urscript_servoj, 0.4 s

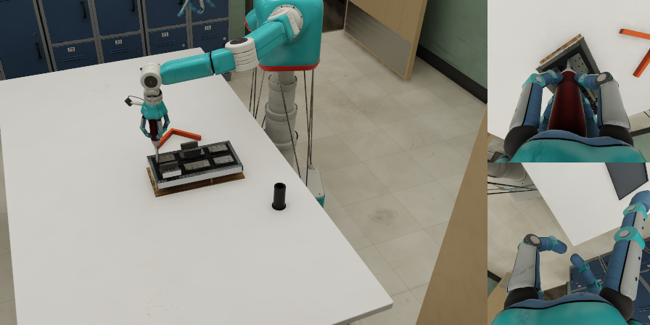R joints 79 76 -70 124 -82 86 -62, 378 -280 253, 0 0 -100, 60 -80 0, 13, tips 0 -13 111, 94 0 110, 0 13 111, -92 0 112. L joints 68 81 -77 66 -78 77 -62, 485 592 190, 3 1 -100, 50 -86 1, 26, tips 0 20 122, 19 0 122, 0 -19 122, -18 0 122. Torso joints 460. Base. Camera 239 2112 1233, -3 -79 -61, -100 3 1
servoj([1.3825, 1.3327, -1.2142, 2.1594, -1.4287, 1.5047, -1.0857]) # right
rq_move(229) # right
set_thumb([0.000, -0.013, 0.111]) # right
set_index([0.094, 0.000, 0.110]) # right
set_middle([0.000, 0.013, 0.111]) # right
set_ring([-0.092, 0.000, 0.112]) # right
servoj([1.1879, 1.4206, -1.3504, 1.1498, -1.3691, 1.3403, -1.0809]) # left
rq_move(203) # left
set_thumb([0.000, 0.020, 0.122]) # left
set_index([0.019, 0.000, 0.122]) # left
set_middle([0.000, -0.019, 0.122]) # left
set_ring([-0.018, 0.000, 0.122]) # left
set_torso([0.460])
set_base([0.000, 0.000, 0.0000])

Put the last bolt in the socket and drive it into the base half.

servoj([1.3837, 1.3303, -1.2144, 2.1573, -1.4284, 1.5061, -1.0851]) # right
rq_move(228) # right
set_thumb([0.000, -0.014, 0.111]) # right
set_index([0.098, 0.000, 0.107]) # right
set_middle([0.000, 0.014, 0.111]) # right
set_ring([-0.095, 0.000, 0.109]) # right
servoj([1.1814, 1.4090, -1.3539, 1.1369, -1.3697, 1.3395, -1.0850]) # left
rq_move(233) # left
set_thumb([0.001, -0.008, 0.103]) # left
set_index([-0.020, -0.001, 0.090]) # left
set_middle([0.004, 0.020, 0.089]) # left
set_ring([0.016, -0.001, 0.097]) # left
set_base([0.000, 0.000, -0.0003])
